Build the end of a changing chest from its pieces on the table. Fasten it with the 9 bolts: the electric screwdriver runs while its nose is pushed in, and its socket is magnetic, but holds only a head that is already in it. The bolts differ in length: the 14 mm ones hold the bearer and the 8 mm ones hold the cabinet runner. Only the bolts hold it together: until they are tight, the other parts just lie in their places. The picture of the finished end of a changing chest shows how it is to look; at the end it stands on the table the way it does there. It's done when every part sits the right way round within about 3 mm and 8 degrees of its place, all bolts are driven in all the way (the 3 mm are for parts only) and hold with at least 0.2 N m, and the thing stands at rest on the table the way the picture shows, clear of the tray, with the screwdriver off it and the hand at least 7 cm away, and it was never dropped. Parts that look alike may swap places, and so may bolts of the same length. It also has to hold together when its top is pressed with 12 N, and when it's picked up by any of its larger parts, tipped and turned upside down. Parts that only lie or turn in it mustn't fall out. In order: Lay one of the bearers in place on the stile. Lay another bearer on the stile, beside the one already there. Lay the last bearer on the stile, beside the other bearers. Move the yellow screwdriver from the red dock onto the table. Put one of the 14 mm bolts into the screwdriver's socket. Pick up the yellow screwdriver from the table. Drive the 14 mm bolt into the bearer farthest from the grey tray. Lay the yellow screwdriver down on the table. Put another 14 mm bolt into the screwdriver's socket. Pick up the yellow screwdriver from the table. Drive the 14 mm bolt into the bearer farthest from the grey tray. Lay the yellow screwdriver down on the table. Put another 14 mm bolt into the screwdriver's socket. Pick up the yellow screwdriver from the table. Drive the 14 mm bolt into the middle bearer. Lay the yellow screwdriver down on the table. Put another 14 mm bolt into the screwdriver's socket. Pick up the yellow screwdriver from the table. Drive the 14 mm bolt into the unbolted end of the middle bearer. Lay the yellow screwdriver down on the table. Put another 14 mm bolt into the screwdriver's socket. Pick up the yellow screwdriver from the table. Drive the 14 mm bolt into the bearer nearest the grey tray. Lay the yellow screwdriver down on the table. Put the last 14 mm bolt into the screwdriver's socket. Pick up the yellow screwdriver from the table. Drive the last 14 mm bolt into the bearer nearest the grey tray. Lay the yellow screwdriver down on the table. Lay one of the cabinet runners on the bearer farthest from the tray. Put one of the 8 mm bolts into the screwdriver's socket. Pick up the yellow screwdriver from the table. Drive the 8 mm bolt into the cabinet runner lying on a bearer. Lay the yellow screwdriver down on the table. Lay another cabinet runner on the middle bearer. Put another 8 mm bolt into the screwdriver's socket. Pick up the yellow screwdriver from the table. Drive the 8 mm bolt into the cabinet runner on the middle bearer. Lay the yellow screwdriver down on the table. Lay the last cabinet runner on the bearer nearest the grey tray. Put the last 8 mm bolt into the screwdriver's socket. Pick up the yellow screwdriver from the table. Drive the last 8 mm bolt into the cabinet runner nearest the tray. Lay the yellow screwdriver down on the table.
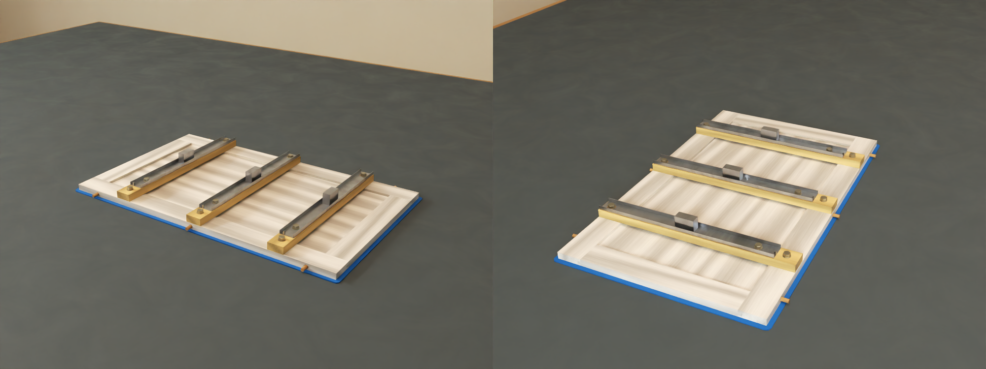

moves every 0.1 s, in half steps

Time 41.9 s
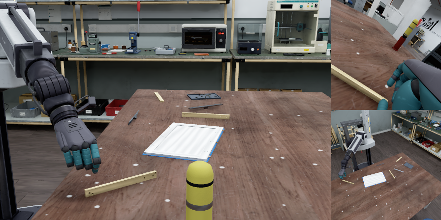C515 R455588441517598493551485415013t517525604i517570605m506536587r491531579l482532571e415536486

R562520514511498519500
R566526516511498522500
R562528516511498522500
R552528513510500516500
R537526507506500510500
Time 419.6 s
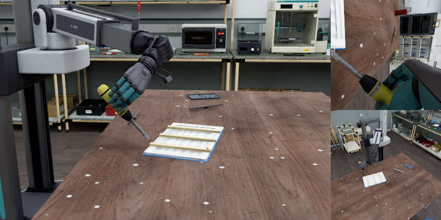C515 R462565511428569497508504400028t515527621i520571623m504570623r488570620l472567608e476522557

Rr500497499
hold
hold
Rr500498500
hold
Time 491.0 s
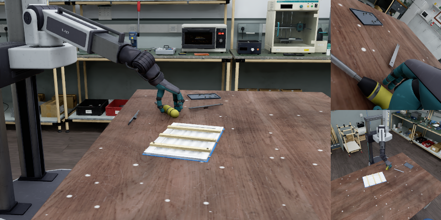C515 R502594608501600500592499540044t516520621i521580624m504578623r488581619l473582606e458537608

Rr500495500l500496501
Rm500499500
Rt500501500l500495501
Rt499497501i500499500r500501500l500499500
Ri500492500m500498500r500498500l500498500
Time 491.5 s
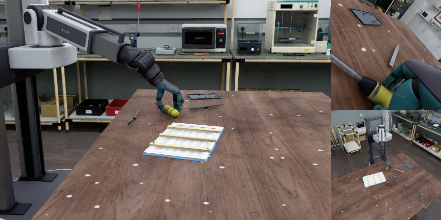C515 R501594608501600500592499540042t516520622i521577623m504577623r488576619l472578607e458537608

Ri500490499m500495500r500495500l500496501
Ri500490500r500495500l500495501
Ri500492500m500495500r500495500l500494500
Rm500495500r500495500l500495500
Ri500497500m500495500r500495500l500496500
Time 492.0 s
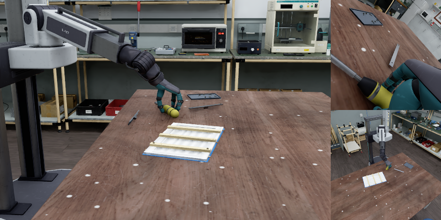C515 R502594609501600500592499540035t515518622i521566623m504571623r488570619l472571608e458537608

Rm500495500r500495500l500495500
Rm500495500r500495500l500494500
Rm500495500r500495500
Rm500495500r500495500l500495500
Rt500507499i500496499m500500499r500499500
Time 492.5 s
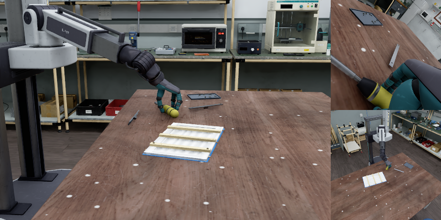C515 R502594609501600500592499540032t515518622i521565623m504565623r488564620l472564608e458537608

Rt501512498i500494499m500499499r500498499
Rt501513498i500493499r500497499
Rm500497499r500497499l500499500
Ri500492499m500496499
hold
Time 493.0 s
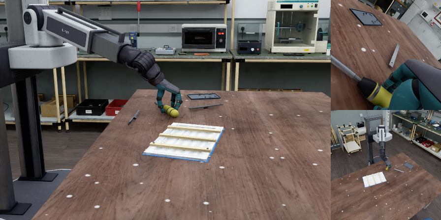C515 R502594609501600500592499540030t515520622i521564623m504565623r487564620l472561608e458537608

Rt501519495i500489497m500495498r500496499
Rt503532489i499482495m500492497r501495498
Rt504540483i499477492m501489495r501494498
Rm501489496
Rt504539483i499475491m501488495l501498500
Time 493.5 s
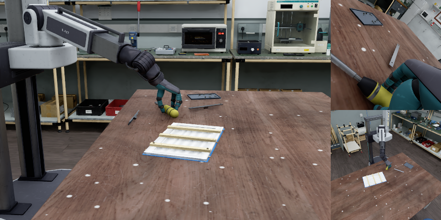C515 R502594608501600500592499540028t515521622i521564623m505564623r488564619l472561608e458537608

hold
hold
hold
Rt504539483m500489496
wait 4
Ri503474492
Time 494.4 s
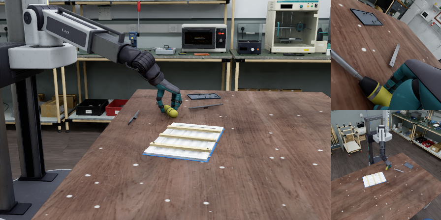C515 R501594609501600500591499540027t515521622i517564623m503564622r488563619l473559608e458537608

Rt503539483
Ri501474492
Rt501542482i493481493m501491496
R500502500t503545482i491486496m500494498r500497499
Rl499499500
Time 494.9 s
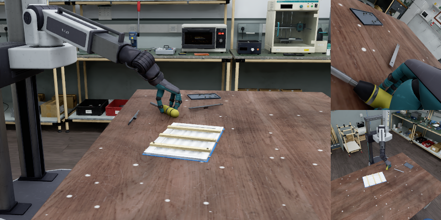C515 R501594609501600500592499540028t513517622i524559622m504562622r488563619l473560608e458537608

Rt506545482i495485495
Ri496483494m501492497
Ri497482494l501497500
Ri499480493m501491496r500495499
Rt506542482m501490496
hold
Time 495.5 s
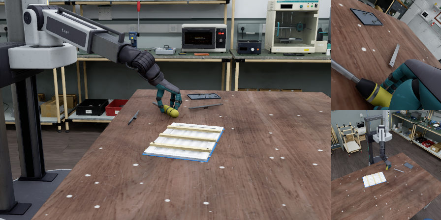C515 R501594608501600500591499540028t515520622i524562623m504563623r487564619l473560608e458537608

Ri496479493r501494498
Rl501498500
Ri496478492
hold
hold
hold
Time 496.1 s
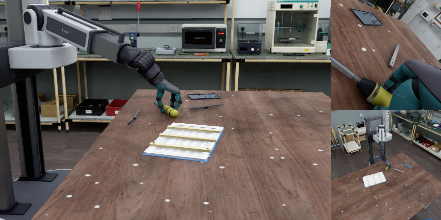C515 R501594608500600500591499541028t515520622i520562623m504563623r488563619l473559608e458537608

Rr500495499
R503500499t505540483i500479493m500491496
R503496499t504537486i500481494m500492497r500496499
R501488498t504534488i500482495m500493497l501499500
R497472492t502531489m501493497r501496499l501500500
R495462484502498501500t501529490
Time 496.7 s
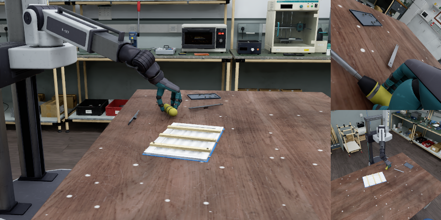C515 R501591608501600500592499540028t517521622i520564623m503564623r487562619l473558608e458535607

R489468474t500528490i500482495l499501500
R486486466501496503500t500528491m501494498r500497499
R489506469i499484496
R493522478t500528491
R497522489i499485496
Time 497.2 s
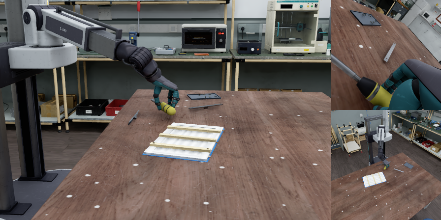C515 R498589601499600501591500542028t516520622i521563623m504563623r487563619l473559608e456534600

R499514497500498500500
hold
hold
hold
Rt500527491
hold
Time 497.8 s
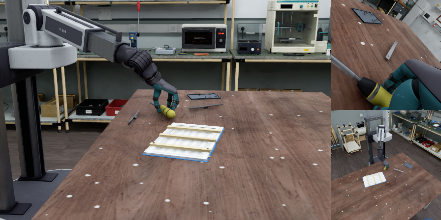C515 R498592600500600501590500543028t515520622i521563623m504563623r487563619l473559608e456536600

hold
hold
Rr501496499
Rl500499500
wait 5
Rl501500500
hold
hold
R500500500l500499500
R502504501
R502506501500502500500
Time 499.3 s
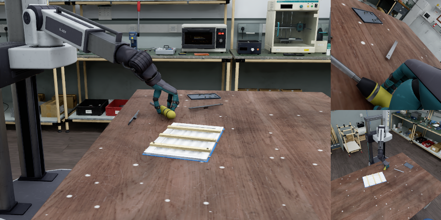C515 R498593600500600501590500543028t515520622i521563623m504563623r488563620l473559608e456536600

R502504501
R500504500497502501500m500495498
R500504500
Rt501528491
R500498500
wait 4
R502498501
hold
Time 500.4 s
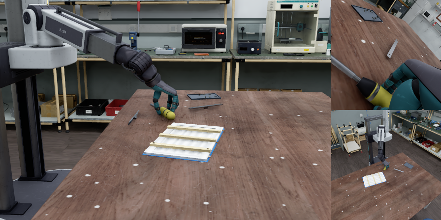C515 R498594600499600500591501542028t515520622i521563623m504564623r488563620l473559608e456537601

R502500501t501521494i499489497m500496498r500497499
Rt500507499i500496500m500499500r500499500
Rt500499500i500501500m500501500r500501500l500501500
hold
Ri500501500m500501500r500501500l500502500
Rt500500499i500501500m500501500r500501500l500502500
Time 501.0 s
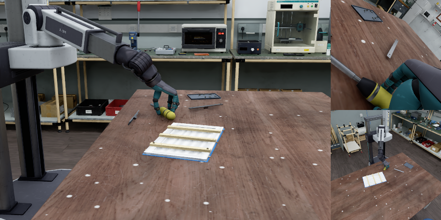C515 R498594601499600500591501542032t515517622i521564623m504565623r488564620l473560608e456537601

Rt500498500i500503500m500503500r500503500l500504500
Rt500496500i500512500m500508500r500508500l501506500
Rt500497500m500509500r500510500l500510500
Rt500501500i500507500l500513500
Rt500503500
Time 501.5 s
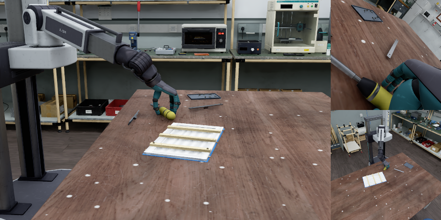C515 R498594601499600500591501542045t515515622i521576623m504574623r487574620l473571608e456537601

Rt500499500i500503500m500505500r500505500l499510499
Rt500495500i500506500m500508500r500508500l499509498
Ri500507500m500508500r500508500l500508498
Rt500497500l500505499
hold
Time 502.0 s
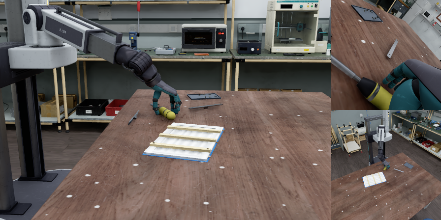C515 R498594601499600500591501542056t515512622i521583623m504583623r487583620l472584606e456537601

hold
R501496498
R501488498
R500478500
R502470501500502500500
R500464500
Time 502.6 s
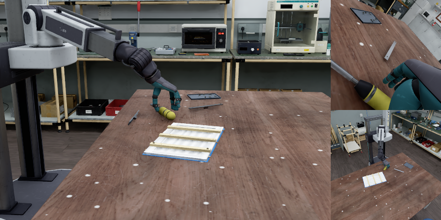C515 R498590600499600500591501541056t515512622i521583623m504583623r487584620l472585606e456533601

R500462500501502498500
R500470500501504498500
R500482500
hold
R501498498
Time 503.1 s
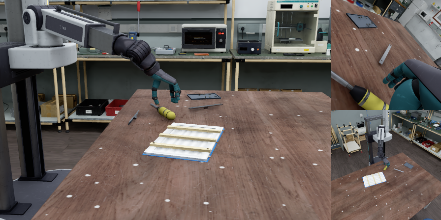C515 R498583600500600500592500540056t515512622i521583623m504583623r487584620l472585606e455528601

hold
R502500501
R502500501
hold
hold
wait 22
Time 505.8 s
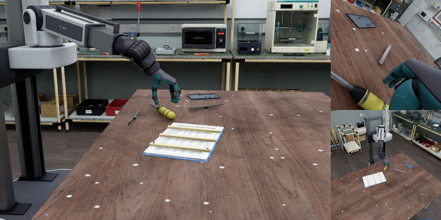C515 R498583600500600500592500540056t515512622i521583623m504583623r487584620l472585606e455528601

R502496501
R502488501
R500480500
R500472500
R500474500
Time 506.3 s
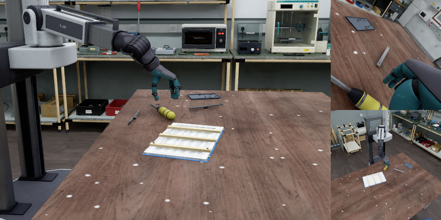C515 R498578600500600500592500539056t515512622i521583623m504583623r487584620l472585606e455524602

R502482501
R503492499
hold
hold
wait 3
B500497500
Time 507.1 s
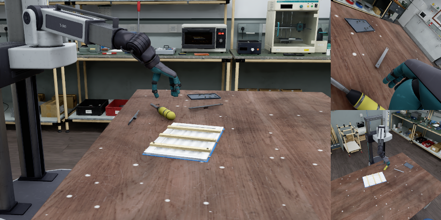C515 R498576600500600500592500540056t515512622i521583623m504583623r487584620l472585606e455522602

B501492500
B502487500
B503481500
B503475500
B504469500
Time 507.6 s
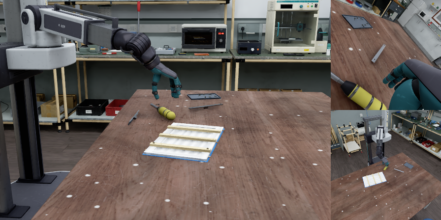C515 R498576592500600500592500540056t515512622i521583623m504583623r487584620l472585606e455522593

B505463500
B506458500
B506453500
B507449500
B507445500
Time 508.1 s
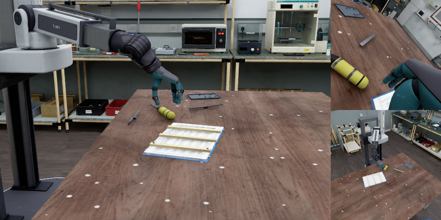C515 R499576572500600500592500540056t515512622i521583623m504583623r487584620l472585606e456522570

B508441500
B508437500
B509434500
B509431500
B509429501
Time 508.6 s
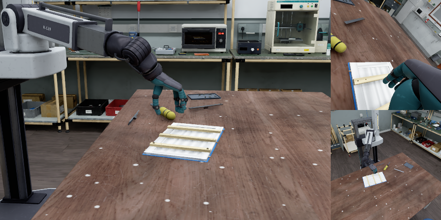C515 R500576535500600500592500540056t515512622i521583623m504583623r487584620l472585606e457522536

B510427501
B510427500
B510426500
B510426500
B510425500
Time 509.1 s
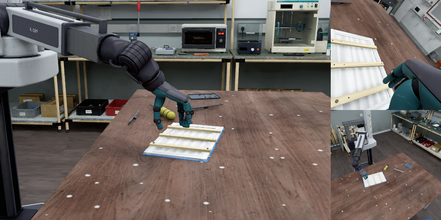C515 R502576495500600500592500540056t515512622i521583623m504583623r487584620l472585606e459522496

B509426500
B509427500
B509430500
B509432500
B509434500
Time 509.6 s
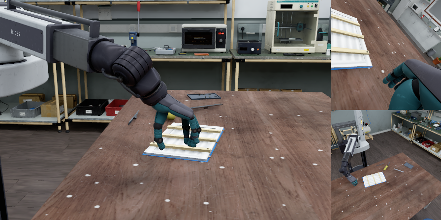C515 R503576457500600500592500540056t515512622i521583623m504583623r487584620l472585606e460522458

B509438500
B508442500
B507446500
B507449500
B506454500
